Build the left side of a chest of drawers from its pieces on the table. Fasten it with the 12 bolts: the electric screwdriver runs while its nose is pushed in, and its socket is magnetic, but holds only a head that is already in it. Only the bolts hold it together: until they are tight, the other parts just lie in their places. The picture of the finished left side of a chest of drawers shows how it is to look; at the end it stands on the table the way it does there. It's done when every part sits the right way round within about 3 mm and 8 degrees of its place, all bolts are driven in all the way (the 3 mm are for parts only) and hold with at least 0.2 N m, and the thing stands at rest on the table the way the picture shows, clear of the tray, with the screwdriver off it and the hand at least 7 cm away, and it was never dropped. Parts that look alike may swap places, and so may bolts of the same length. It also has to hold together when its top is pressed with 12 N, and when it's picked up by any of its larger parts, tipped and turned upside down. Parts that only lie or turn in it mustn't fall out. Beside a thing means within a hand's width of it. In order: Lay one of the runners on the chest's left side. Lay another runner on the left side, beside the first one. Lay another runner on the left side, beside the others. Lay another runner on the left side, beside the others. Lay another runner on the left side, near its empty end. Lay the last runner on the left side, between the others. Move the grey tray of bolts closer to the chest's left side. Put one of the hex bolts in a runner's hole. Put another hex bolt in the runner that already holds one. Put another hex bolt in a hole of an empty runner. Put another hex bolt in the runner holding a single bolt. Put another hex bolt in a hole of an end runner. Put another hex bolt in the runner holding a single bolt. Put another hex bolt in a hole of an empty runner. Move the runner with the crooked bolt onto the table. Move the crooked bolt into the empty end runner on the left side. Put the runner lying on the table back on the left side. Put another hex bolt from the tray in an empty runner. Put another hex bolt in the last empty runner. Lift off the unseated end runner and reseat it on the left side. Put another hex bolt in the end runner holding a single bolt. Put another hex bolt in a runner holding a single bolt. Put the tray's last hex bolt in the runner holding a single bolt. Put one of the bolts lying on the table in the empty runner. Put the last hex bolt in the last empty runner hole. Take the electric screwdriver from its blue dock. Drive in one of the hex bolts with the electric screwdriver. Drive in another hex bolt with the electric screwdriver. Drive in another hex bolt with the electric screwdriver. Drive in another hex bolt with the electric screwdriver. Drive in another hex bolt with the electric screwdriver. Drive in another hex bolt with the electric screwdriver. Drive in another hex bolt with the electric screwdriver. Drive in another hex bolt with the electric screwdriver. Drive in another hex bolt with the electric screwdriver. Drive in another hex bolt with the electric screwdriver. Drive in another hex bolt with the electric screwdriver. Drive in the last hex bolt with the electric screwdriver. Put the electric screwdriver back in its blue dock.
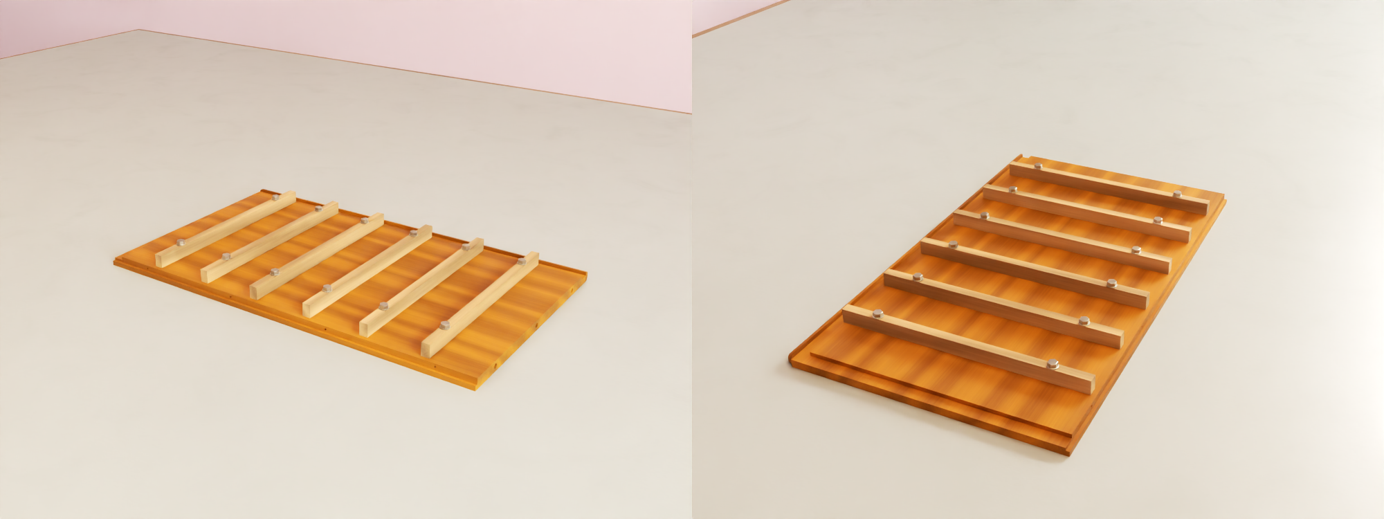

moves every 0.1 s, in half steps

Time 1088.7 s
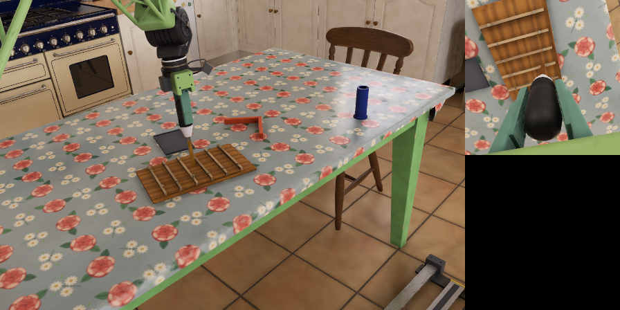C530 R460618494505599491544490411036e428489410

R487492472518500511500
R493496483509500507500
R499498492505500503500
hold
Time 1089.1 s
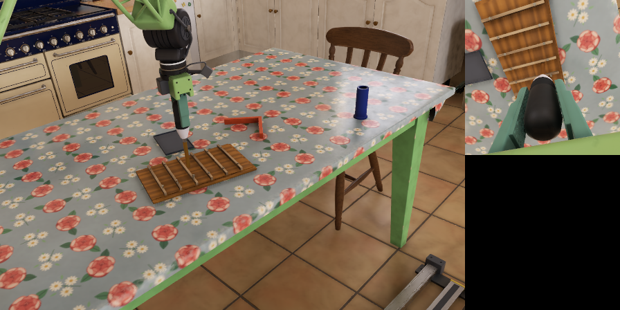C530 R458617490500600501544501410036e429482404

hold
hold
hold
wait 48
R505504495
